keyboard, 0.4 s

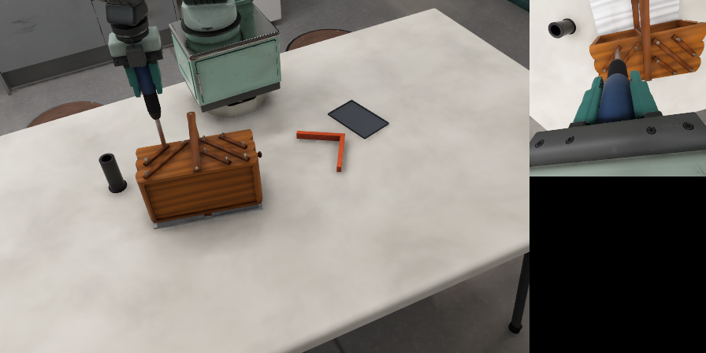R -291 594 880, 0 100 0, 99 0 17, 34. Camera 920, -5 70 71, 100 8 0

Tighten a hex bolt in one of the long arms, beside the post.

> a1 r8 x33
